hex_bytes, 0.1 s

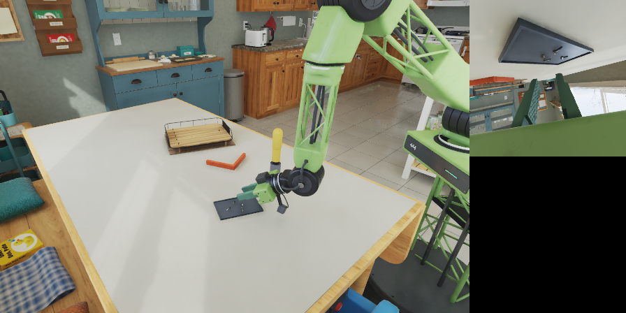R 17 551 780, -76 52 38, -41 7 -91, 30. Base. Camera 600, 0 47 89, 100 1 0

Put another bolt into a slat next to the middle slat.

8358108177847E67F9B62800800800
